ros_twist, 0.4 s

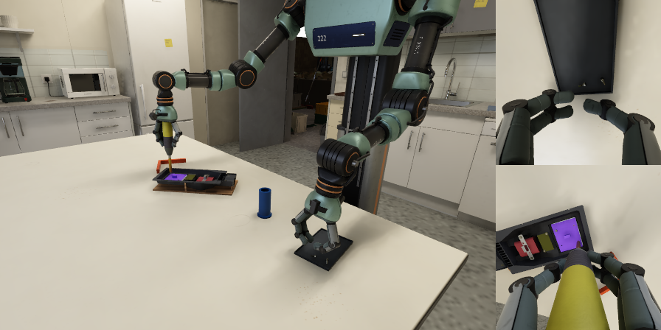R 572 -436 930, 1 -3 -100, 50 -87 3, 28, tips 0 -25 146, 12 21 146, -12 21 146. L 509 232 799, 15 -9 -98, 2 100 -9, 12, tips 0 15 130, 12 -14 130, -12 -14 131. Base. Camera 984 568 1221, -59 -73 -35, -78 63 0

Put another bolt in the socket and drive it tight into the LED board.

right_twist: {linear: {x: -0.001, y: 0.000, z: -0.008}, angular: {x: 0.00, y: 0.00, z: 0.00}}
right_gripper: {position: 0.013}
right_thumb: {thumb_x: 0.000, thumb_y: 0.000, thumb_z: 0.000}
right_index: {index_x: 0.000, index_y: 0.000, index_z: 0.000}
right_middle: {middle_x: 0.000, middle_y: 0.000, middle_z: 0.000}
left_twist: {linear: {x: 0.000, y: 0.000, z: 0.000}, angular: {x: 0.00, y: 0.00, z: 0.00}}
left_gripper: {position: 0.012}
left_thumb: {thumb_x: 0.000, thumb_y: 0.000, thumb_z: 0.000}
left_index: {index_x: 0.000, index_y: 0.000, index_z: 0.000}
left_middle: {middle_x: 0.000, middle_y: 0.000, middle_z: 0.000}
cmd_vel: {linear: {x: 0.000, y: 0.000}, angular: {z: 0.000}}
